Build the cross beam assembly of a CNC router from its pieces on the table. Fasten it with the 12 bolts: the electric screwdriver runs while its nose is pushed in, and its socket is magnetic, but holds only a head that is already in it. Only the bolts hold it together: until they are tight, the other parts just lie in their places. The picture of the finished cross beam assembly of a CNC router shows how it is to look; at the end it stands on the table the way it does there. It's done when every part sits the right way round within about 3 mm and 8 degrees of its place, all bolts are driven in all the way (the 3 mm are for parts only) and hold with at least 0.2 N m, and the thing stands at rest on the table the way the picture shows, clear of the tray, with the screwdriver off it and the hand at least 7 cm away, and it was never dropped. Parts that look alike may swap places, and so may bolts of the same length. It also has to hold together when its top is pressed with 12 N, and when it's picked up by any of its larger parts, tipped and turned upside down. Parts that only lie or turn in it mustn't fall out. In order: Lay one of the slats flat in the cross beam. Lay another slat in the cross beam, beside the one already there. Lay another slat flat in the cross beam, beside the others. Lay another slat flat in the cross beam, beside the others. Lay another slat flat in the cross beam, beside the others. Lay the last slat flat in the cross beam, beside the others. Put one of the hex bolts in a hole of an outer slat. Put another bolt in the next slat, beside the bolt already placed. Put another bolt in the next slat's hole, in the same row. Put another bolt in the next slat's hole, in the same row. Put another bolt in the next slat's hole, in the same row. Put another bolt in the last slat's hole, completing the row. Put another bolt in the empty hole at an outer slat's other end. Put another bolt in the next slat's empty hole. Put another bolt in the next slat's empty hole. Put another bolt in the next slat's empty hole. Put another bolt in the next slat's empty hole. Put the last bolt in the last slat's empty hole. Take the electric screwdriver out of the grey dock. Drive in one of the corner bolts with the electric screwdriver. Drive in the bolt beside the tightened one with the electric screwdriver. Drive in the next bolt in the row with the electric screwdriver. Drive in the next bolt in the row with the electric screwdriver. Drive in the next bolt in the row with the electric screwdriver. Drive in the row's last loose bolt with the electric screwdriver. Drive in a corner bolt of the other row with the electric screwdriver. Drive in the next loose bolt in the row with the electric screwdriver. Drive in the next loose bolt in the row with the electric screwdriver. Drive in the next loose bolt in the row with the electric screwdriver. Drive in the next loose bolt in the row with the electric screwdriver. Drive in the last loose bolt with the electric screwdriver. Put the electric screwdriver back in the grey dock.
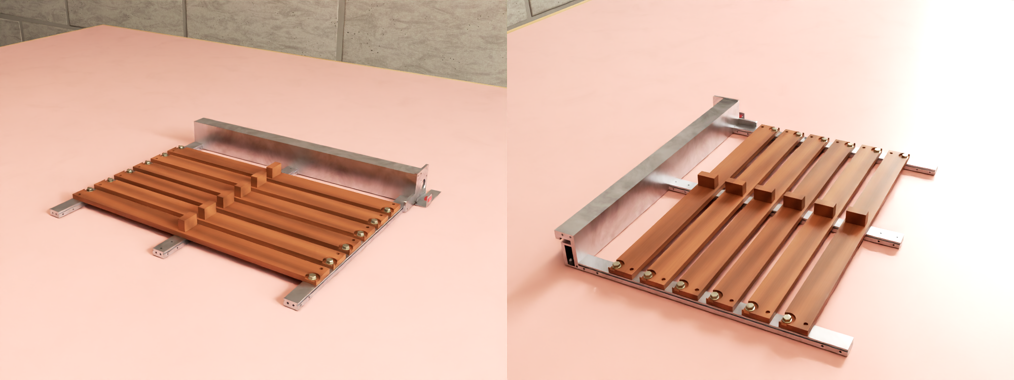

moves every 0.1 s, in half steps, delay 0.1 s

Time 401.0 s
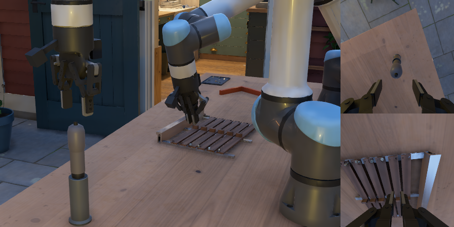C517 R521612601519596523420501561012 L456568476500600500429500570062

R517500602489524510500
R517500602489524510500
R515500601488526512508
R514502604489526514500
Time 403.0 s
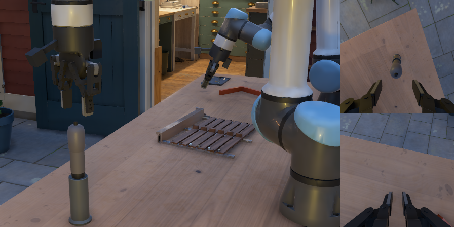C517 R537612710460591505515501599020 L456568476500600500429500570062

R514502606507530519500
R517504607507530519500
R517504607509528518500
R517502607509528515500
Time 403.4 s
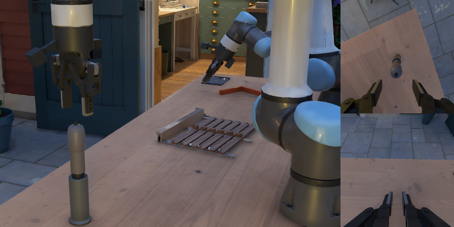C517 R541612736449583520539501592020 L456568476500600500429500570062

R515502608509526515500
R515502608511526515500
R517504607510524513500
R516504605510522513500
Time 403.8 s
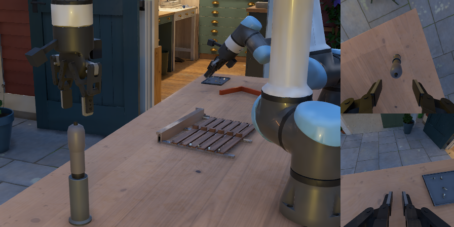C517 R545612756445577534554501584020 L456568476500600500429500570062

R515504601510520511500
R511504599509520509500
R511506590509516509500
R512512578508514507500
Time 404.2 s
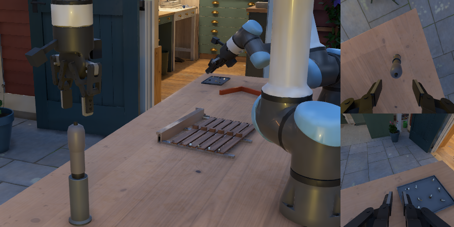C517 R548612779446570547566501575020 L456568476500600500429500570062

R509518562506510504500
R505524539504506503500
R504524522
R500520509
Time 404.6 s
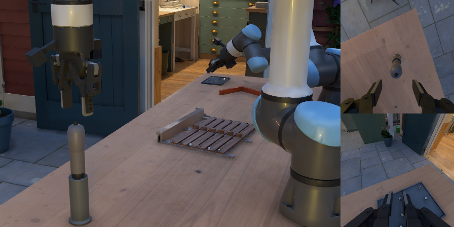C517 R551617793447566553572501570020 L456568476500600500429500570062

R499512503
hold
hold
hold
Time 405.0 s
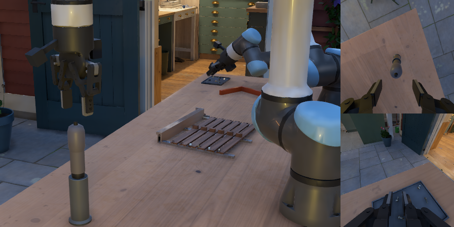C517 R551619793447566554572501570020 L456568476500600500429500570062

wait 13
R500500500500500500491
R500504500
R498510501
R498512501
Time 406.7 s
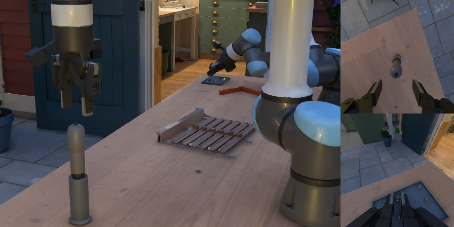C517 R551619793447566554572501570011 L456568476500600500429500570062

R500512500
R500512500
R501512502
R501510502
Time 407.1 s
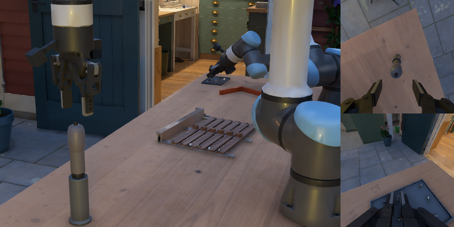C517 R550622794447566554572501570011 L456568476500600500429500570062

R500508500
R500506500
R500506500
R500506500
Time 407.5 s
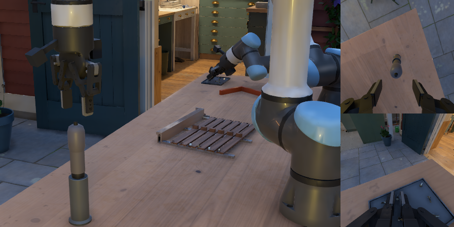C517 R551624794447566554572501570011 L456568476500600500429500570062

R500506500
R498504501
R500500500
hold
hold
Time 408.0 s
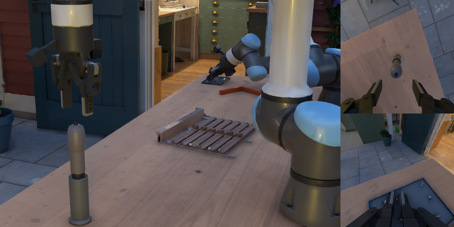C517 R551624794447566554572501570011 L456568476500600500429500570062

hold
hold
hold
R500500500500500500489
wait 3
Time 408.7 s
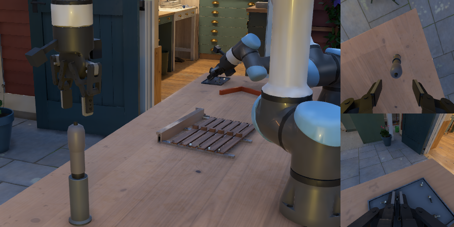C517 R551624794447566554572501570006 L456568476500600500429500570062

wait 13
R500494500
R500486500
R500480500
R498476501
R495466489499498498500
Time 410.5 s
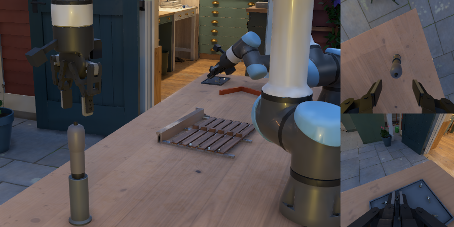C517 R551622794447566554572501570006 L456568476500600500429500570062

R492454468499496498500
R487454440496492495500
R481466412492486493500
R480480397491480491500
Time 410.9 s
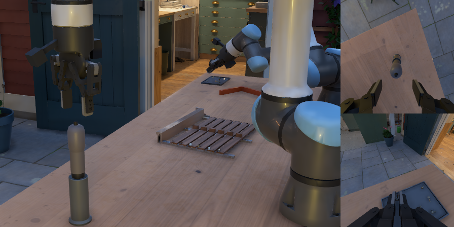C517 R548612784446568550568501573006 L456568476500600500429500570062

R481492390490478489500
R481500390488476488500
R479502390487474486500
R478502391488472484500
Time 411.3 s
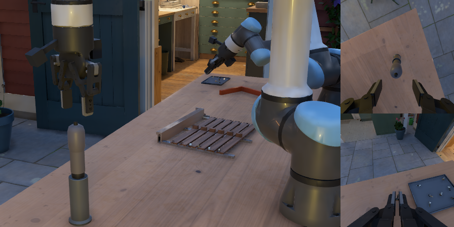C517 R545611764445574538558501582006 L456568476500600500429500570062

R478502389490470483500
R478500389490470483500
R478498389489470481500
R478496389489468481500
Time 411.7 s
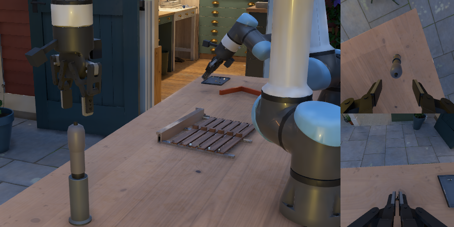C517 R540611740448583521539501592006 L456568476500600500429501570062

R482496391491466480500
R482496391492466477500
R480498392493466477500
R478498393494466478500
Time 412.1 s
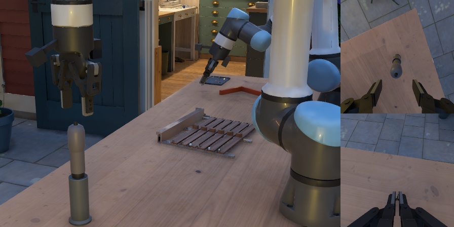C517 R536611716458591504516503599006 L456568476500600500429501570062

R478500393496466478500
R478500393497464475500
R478500393500464476500
R478500391501466478500
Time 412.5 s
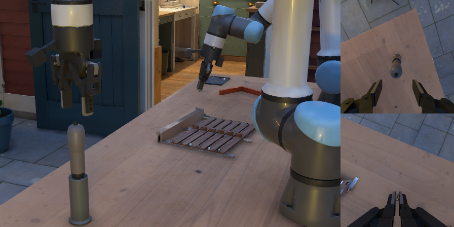C517 R531611692475597494491504599006 L456568476500600500429501570062

R478502389502466477500
R478502389502464477500
R478502393505466478500
R479502395506468480500
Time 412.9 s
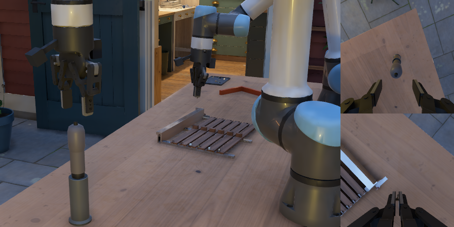C517 R527611668495600492466506594006 L456568476500600500429501570062

R481500394508466479500
R483500393509468481500
R481500394509470482500
R481500394511470481500
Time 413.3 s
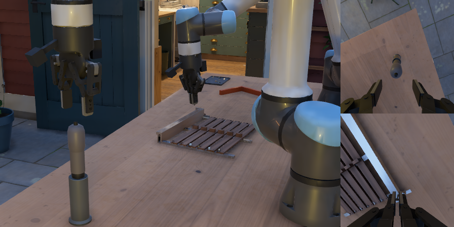C517 R523611645512599499445507583006 L456568476500600500429501570062

R479498395512470483500
R478496393511472486500
R478494393511474486500
R479496395512476488500
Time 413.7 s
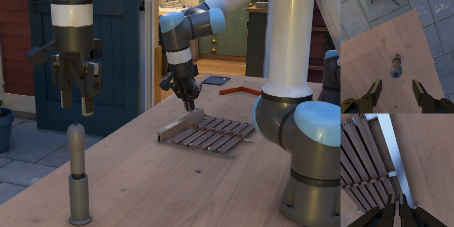C517 R518611619523596513428508568006 L456568476500600500429501570062

R480502397512476488500
R481506398511480490500
R482508400510482493500
R483510408508484494500
